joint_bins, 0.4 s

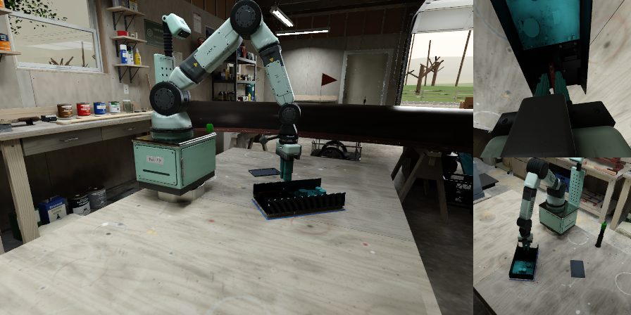R joints -16 42 -2 117 4 21 -29, 411 73 114, 0 0 -100, 63 -77 0, 15. Camera 613 -800 418, -40 88 -26, 91 42 1

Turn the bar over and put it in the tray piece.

128 130 128 128 129 126 129 41
